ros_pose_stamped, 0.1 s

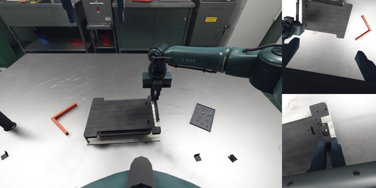R 538 -61 887, 0 0 -100, 4 -100 0, 11. L 482 110 1222, 0 0 -100, 0 100 0, 110. Base. Head 0 44. Camera 111 1 1316, 72 0 -69, 0 -100 0
right_pose: {position: {x: 0.5379, y: -0.0608, z: 0.8874}, orientation: {x: 1.000, y: 0.019, z: 0.001, w: 0.002}}
right_gripper: {position: 0.0108}
left_pose: {position: {x: 0.4821, y: 0.1100, z: 1.2220}, orientation: {x: 0.000, y: 1.000, z: 0.001, w: 0.001}}
left_gripper: {position: 0.1100}
base: {forward: 0.0000, left: 0.0000, turn_left: 0.000}
head: {pan: 0.001, tilt: 0.767}

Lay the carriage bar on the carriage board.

right_pose: {position: {x: 0.5409, y: -0.0428, z: 0.8694}, orientation: {x: 1.000, y: 0.027, z: 0.000, w: 0.001}}
right_gripper: {position: 0.0085}
left_pose: {position: {x: 0.4822, y: 0.1096, z: 1.2220}, orientation: {x: 0.000, y: 1.000, z: 0.001, w: 0.001}}
base: {forward: -0.0001, left: 0.0003, turn_left: 0.000}
